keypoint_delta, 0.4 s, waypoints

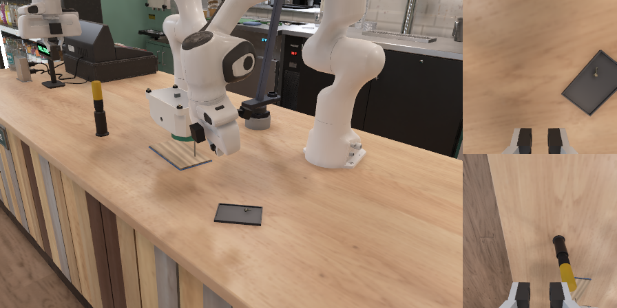R -611 246 1401, 5 100 -7, 72 2 70, 17. L -29 399 906, 14 97 18, 50 9 -86, 14. Camera 547, 1 42 91, 100 -2 0

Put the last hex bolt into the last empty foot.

R500500500500500500500500500 L583587459461503455468509459
